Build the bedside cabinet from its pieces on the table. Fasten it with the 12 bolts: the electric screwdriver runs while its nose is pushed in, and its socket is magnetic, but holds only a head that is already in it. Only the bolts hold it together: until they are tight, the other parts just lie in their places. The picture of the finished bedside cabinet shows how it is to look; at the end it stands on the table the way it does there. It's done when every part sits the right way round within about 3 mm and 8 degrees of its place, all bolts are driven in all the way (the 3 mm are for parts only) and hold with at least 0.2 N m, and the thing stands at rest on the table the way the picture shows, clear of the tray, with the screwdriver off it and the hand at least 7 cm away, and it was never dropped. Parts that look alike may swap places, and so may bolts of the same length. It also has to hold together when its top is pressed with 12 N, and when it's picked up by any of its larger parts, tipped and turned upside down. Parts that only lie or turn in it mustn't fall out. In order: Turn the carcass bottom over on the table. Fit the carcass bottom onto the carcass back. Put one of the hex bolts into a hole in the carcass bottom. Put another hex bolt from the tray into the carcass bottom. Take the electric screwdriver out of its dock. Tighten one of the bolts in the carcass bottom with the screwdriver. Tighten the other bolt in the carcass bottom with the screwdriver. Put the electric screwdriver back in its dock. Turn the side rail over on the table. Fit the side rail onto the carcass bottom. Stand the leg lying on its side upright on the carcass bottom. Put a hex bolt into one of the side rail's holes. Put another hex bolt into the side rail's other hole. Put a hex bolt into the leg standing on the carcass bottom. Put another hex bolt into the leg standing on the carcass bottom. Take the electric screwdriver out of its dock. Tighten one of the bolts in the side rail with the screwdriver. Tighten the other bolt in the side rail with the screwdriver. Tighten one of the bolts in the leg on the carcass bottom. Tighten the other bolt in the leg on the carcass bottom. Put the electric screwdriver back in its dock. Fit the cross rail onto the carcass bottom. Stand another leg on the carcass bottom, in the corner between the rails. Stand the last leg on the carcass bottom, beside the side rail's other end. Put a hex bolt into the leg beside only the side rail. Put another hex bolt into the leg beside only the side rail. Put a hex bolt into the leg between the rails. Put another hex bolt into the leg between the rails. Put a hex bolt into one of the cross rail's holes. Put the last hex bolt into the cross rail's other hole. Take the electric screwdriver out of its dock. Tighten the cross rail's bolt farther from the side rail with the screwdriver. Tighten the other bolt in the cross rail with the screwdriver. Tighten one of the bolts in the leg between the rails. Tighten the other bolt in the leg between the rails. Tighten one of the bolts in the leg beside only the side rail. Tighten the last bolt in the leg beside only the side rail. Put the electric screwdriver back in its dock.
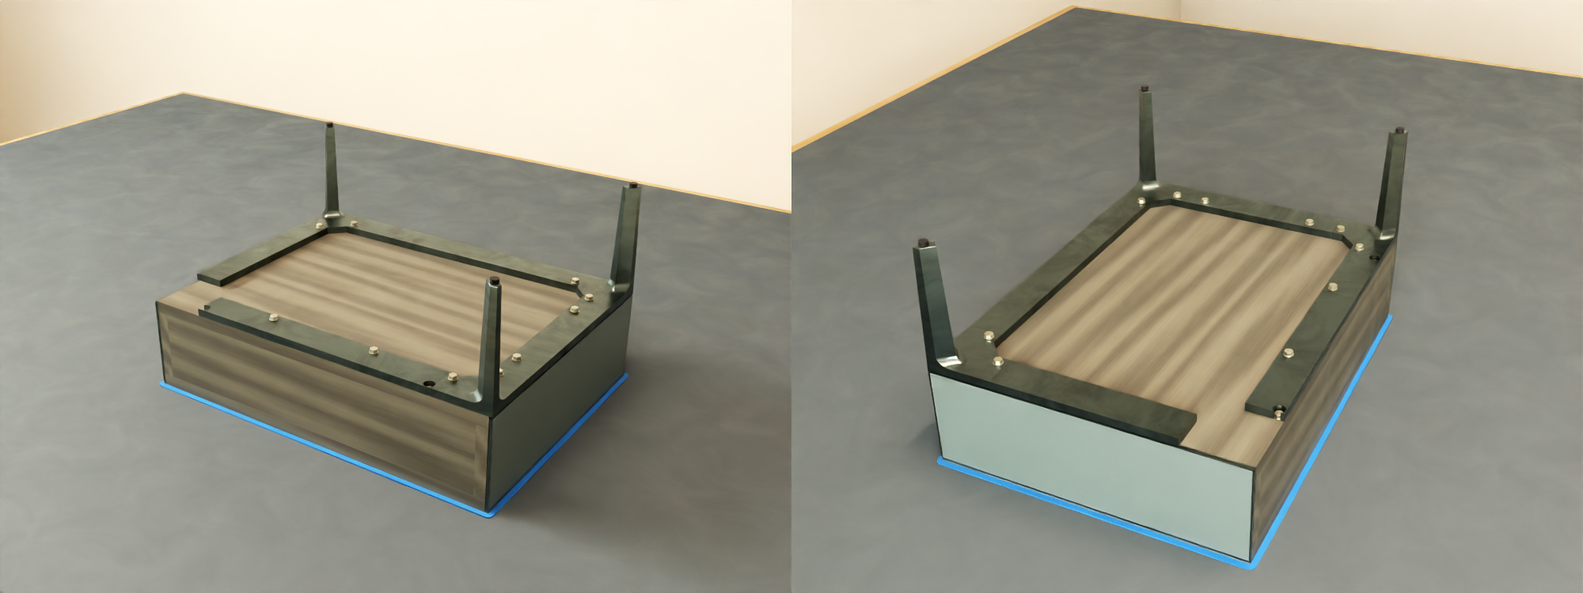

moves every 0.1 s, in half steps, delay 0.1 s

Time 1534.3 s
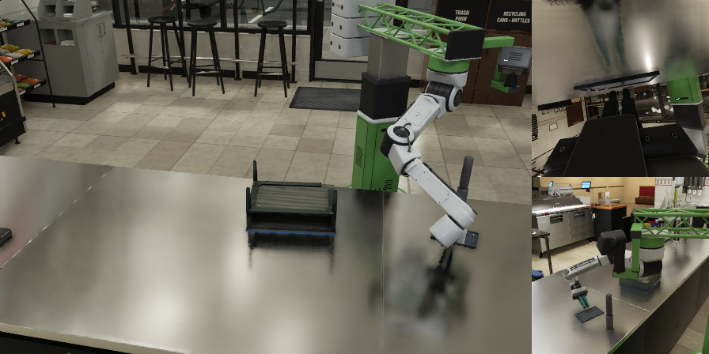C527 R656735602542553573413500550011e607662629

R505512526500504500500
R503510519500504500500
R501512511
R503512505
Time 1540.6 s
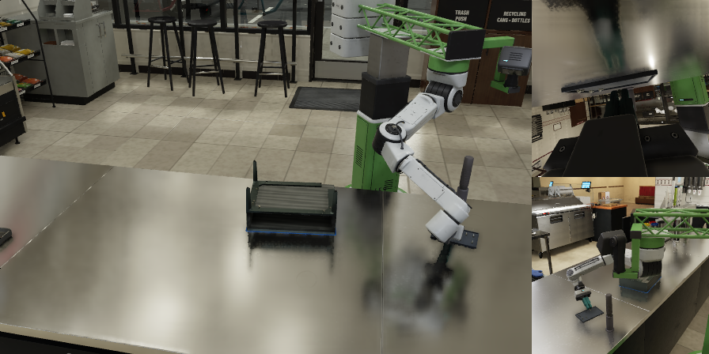C527 R655734607545555571416500554006e601660635

R420452526484524514500
R418456528483524516500
R414456527484524514500e447428589
R410456526484524514500
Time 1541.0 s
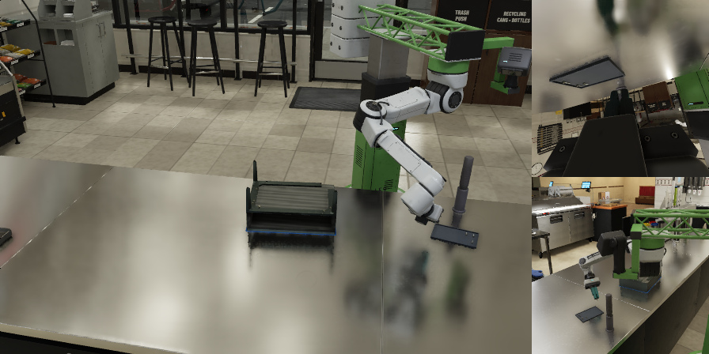C527 R639724613549567556426498567006e586645652

R408456527483524516500
R409460531485524517500
R404464534485526519500e483440595
R402474534487526519500
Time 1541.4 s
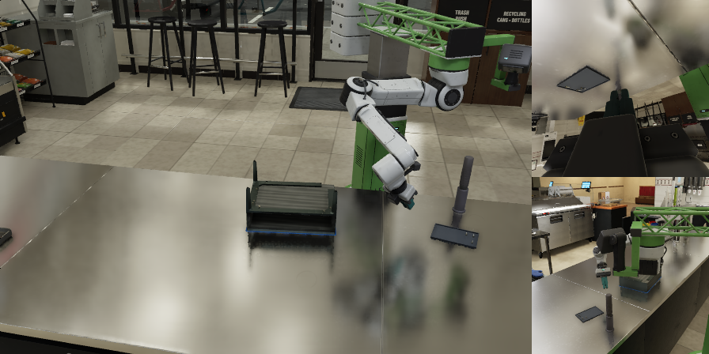C527 R619714619549579538439500580006e577631673

R403482536488526520500
R403490536488526522500
R400500539487526524500e503466575
R396502538489526524500
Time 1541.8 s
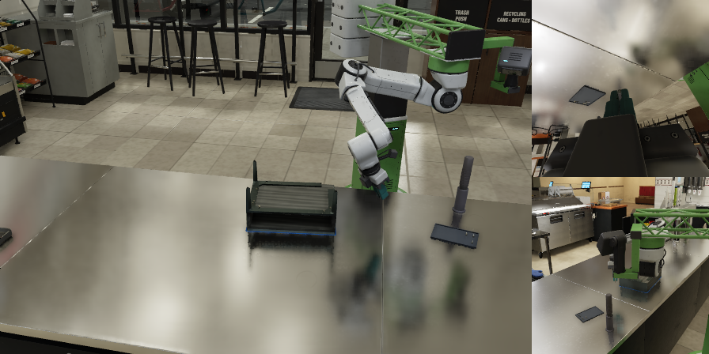C527 R597710626542588520457500590006e576621692

R393502537491528525500
R393502535493528525500
R397500536493528527500e503498557
R398500539495528528500
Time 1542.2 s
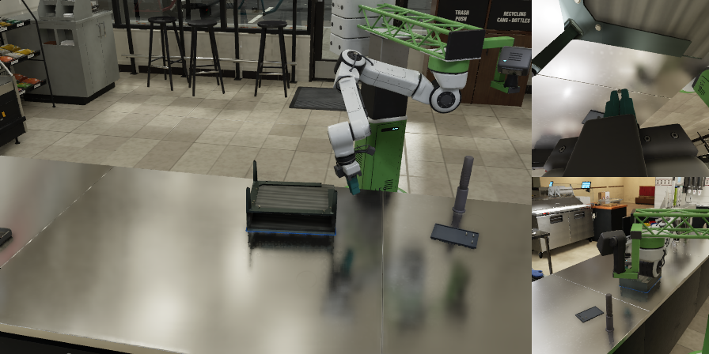C527 R574711634528596506476501597006e577617705

R393502542497528526500
R390504541499528527500
R392504539499526527500
R396502540499526527500e501518527
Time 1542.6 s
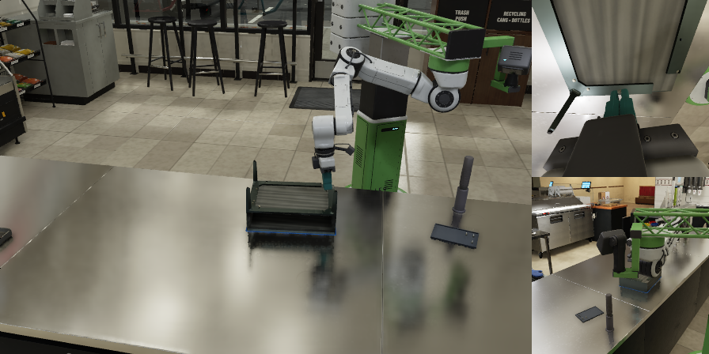C527 R551711643509600500497501600006e578617714

R398500541501528527500
R398498541503528528500
R396498540505528528500
R395502544507528527500
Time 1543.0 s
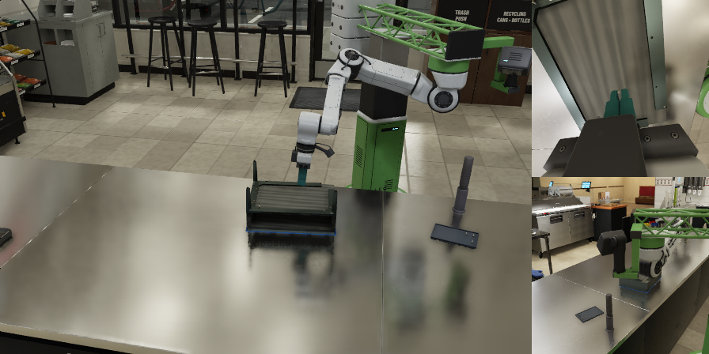C527 R528711652489599501517501598006e578619718

R392502546507528527500
R392502546508526525500
R400504539508526525500e488524468
R420510528507520520500
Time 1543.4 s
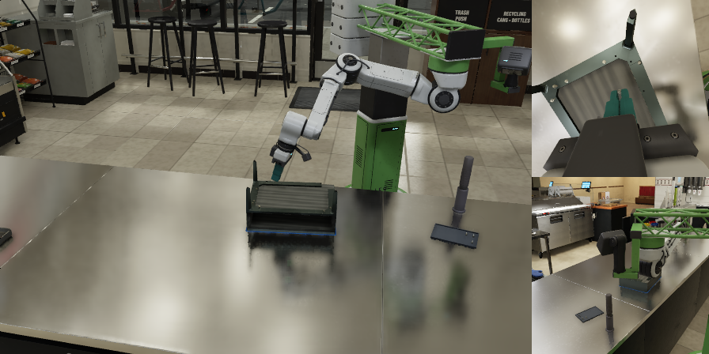C527 R505711662472596510537502593006e576624715

R453520514505512514500
R480528505502506507500
R494522498
R499514498
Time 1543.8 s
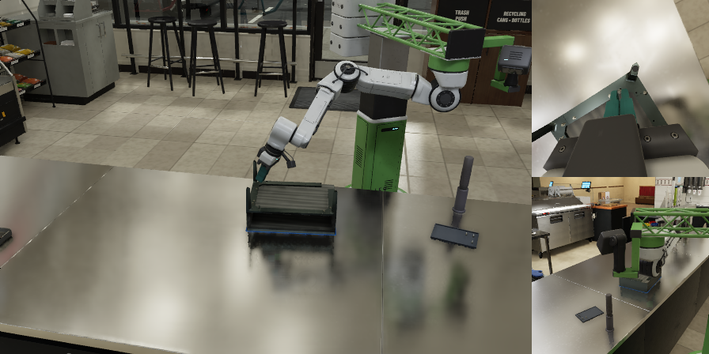C527 R493715666464592516547503588006e574629710

hold
hold
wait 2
R500500500
hold
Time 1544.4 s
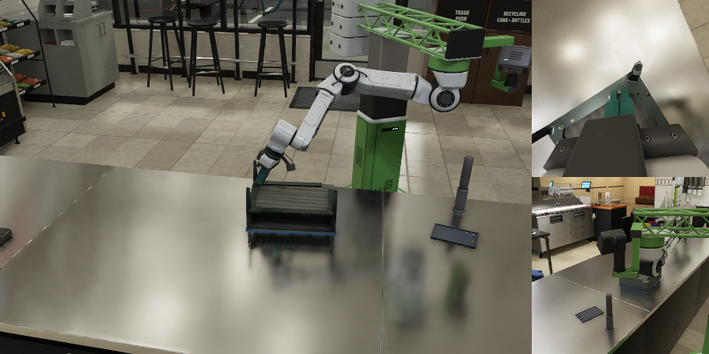C527 R493717666463592516547503588006e574631710

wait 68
R500500500
R500502500
R500506500
R500506500
R500504500
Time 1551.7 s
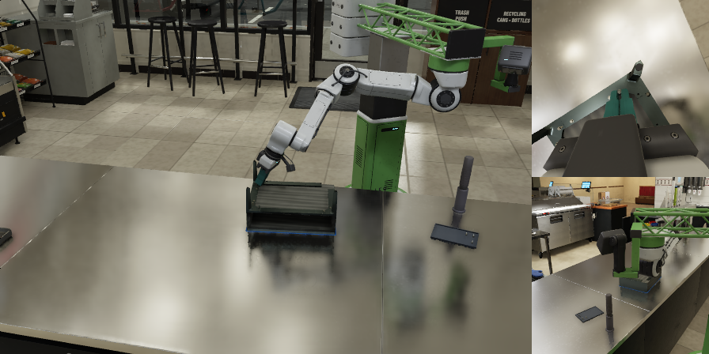C527 R493718666464592516547503588006e574631709

R500502500
R500504500
R502504501
hold
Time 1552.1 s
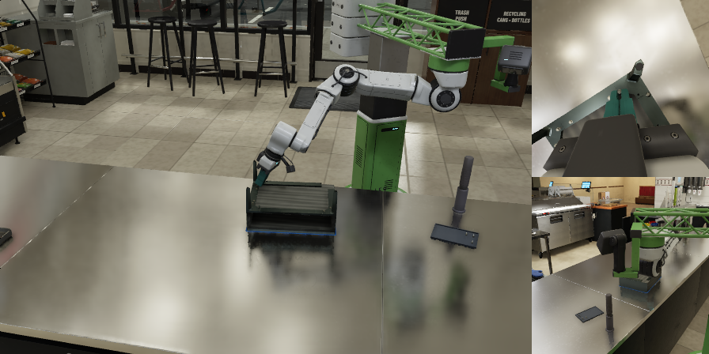C527 R493719666463592516547503588006e574632709

hold
hold
hold
hold
hold
R500500500
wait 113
R500502500
R498502499500500500515
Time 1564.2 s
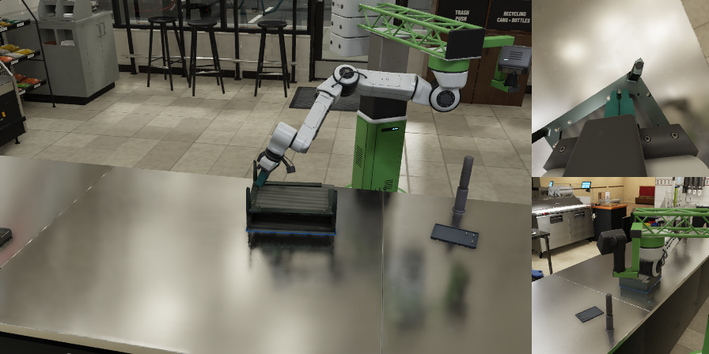C527 R493719666463592516547503588006e574632709

R500500500500500500505
hold
hold
hold
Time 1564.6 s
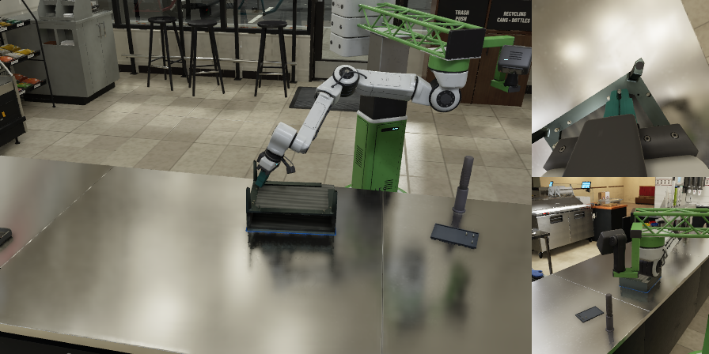C527 R493719666463592516547503588007e574633709

R500500500
R500490500
R500472500e504478499
R516462496499496496500
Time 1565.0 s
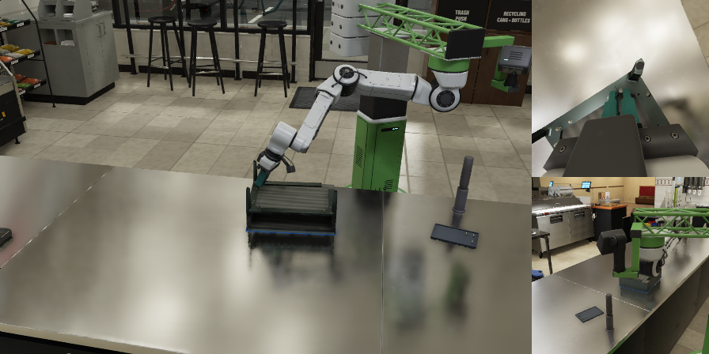C527 R493718666463592516547503588011e574632709

R543472485497490489500
R571486474496484484500
R591498462495478480500
R603506457494474476500e507476520
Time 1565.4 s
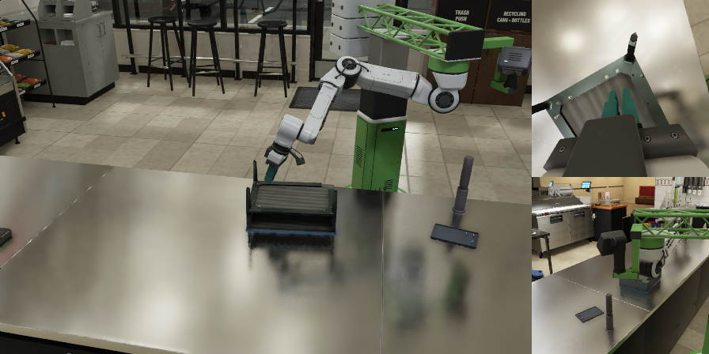C527 R504713662470595511539501592011e576625713

R605510456494474476500
R605510456494474476500
R607512458493474473500e503496511
R607508458495474474500
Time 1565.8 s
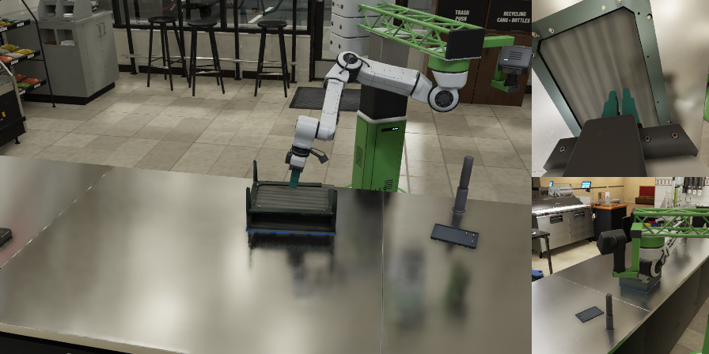C527 R527715652486599503520500598011e577622717

R606506460497474474500
R608504461497474474500
R607502463499476475500e497504489
R607502463500474475500
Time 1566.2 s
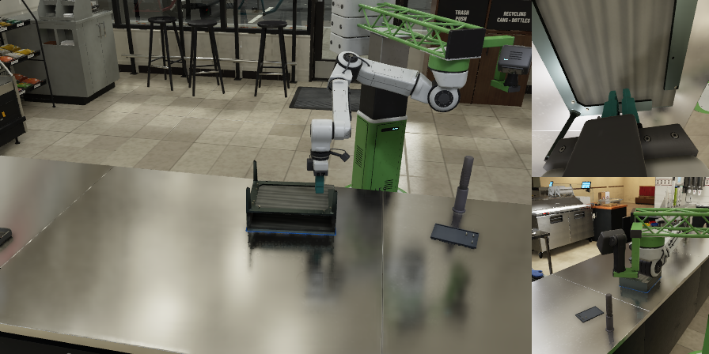C527 R550716644504600499501501600011e577622718

R606502460503474474500
R608500461503474474500e493512463
R612494462505474474500
R613492466507474475500
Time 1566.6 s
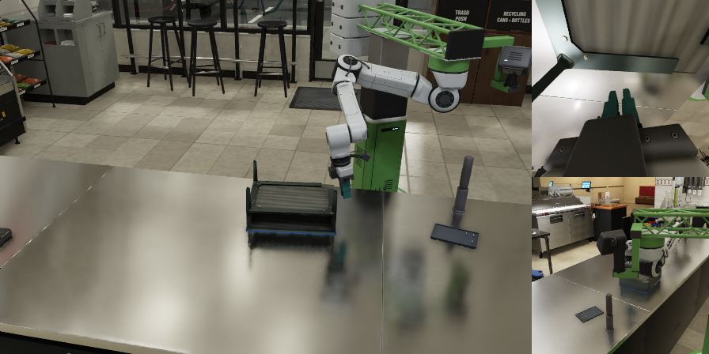C527 R573716636522597503481501598011e576623712

R610490468507474475500
R610494469508474477500e492516444
R610496468508474477500
R608500467511476476500
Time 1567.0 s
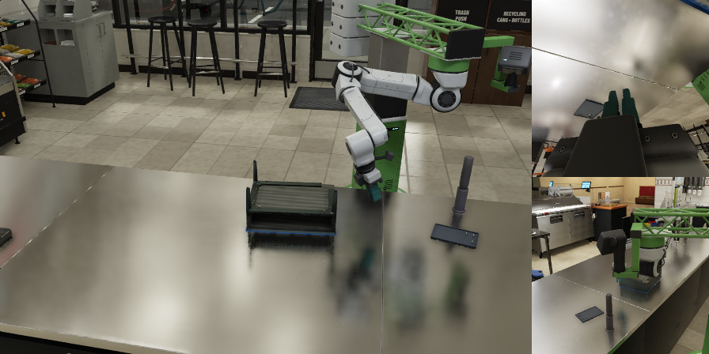C527 R598714629537592515462500593011e574627701

R606500468513476476500e503530418
R602500467512474478500
R599506462512474480500
R597514462513476481500
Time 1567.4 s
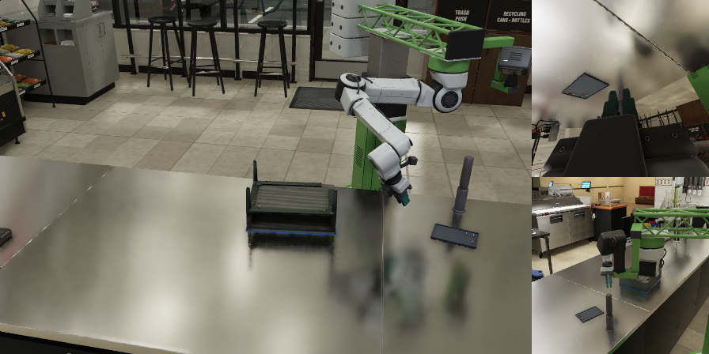C527 R621715621547583531445500584011e575633684

R598522466515476481500
R597528470517476484500e538550396
R597530470517476484500
R597532472517476484500
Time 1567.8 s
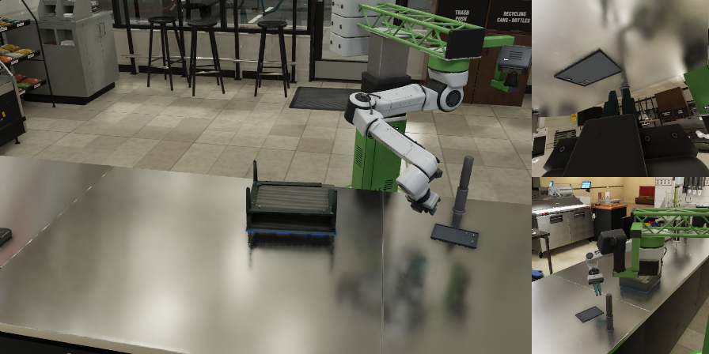C527 R642720614550571549431499572011e581644661

R597534472516476486500
R593530471516476486500
R586526473514478485500e579548416
R568528479511484489500
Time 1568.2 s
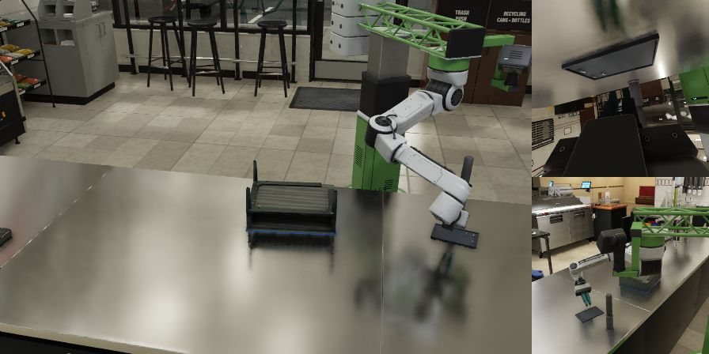C527 R663727608547558567418499558011e596657640

R541530486506490493500
R516528494503496497500
R502522499
R500514500
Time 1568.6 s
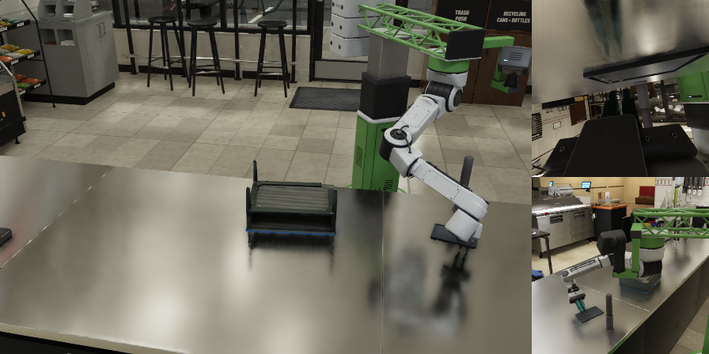C527 R670733605545553572415500552011e607665631

hold
R500500500
hold
hold
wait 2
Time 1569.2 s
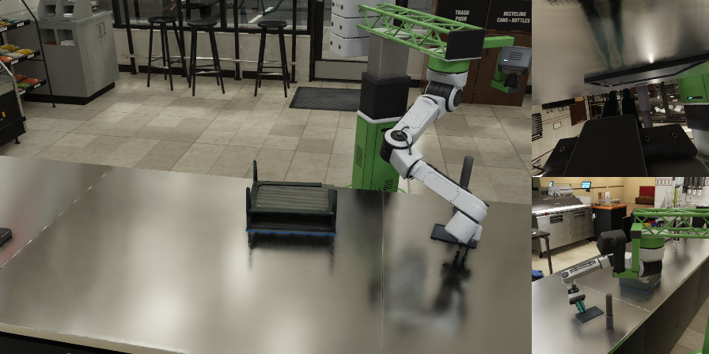C527 R670734605545553572415500552011e607666631

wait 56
R503502505
R507506519
R509510527
R508512523500498500500
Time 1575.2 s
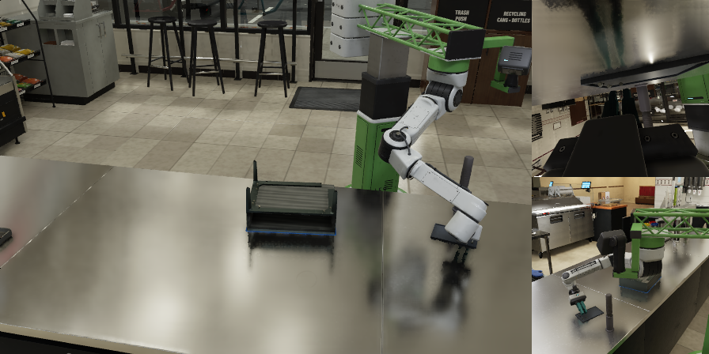C527 R671735608545553572415500552011e606666632

R505514514
R502514507
R501510502
hold
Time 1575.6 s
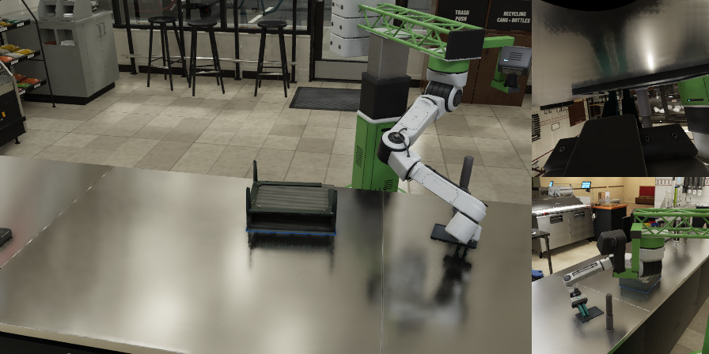C527 R672738611544553573414500552011e606668633

hold
R499500502500500500489
hold
hold
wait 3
